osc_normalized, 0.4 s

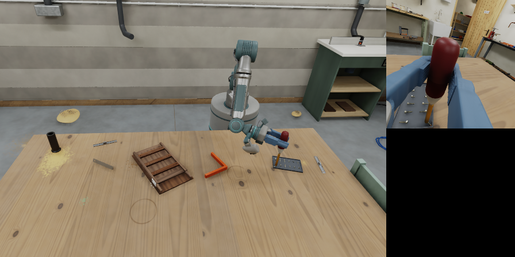R 640 77 925, 49 86 -14, 87 -49 -2, 32. Base. Camera 1542 -480 1654, -82 10 -56, 10 99 3

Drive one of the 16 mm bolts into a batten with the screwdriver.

[-0.003, 0.015, 0.024, 0.000, 0.000, 0.000, 0.50, 0.000, 0.000, 0.000]
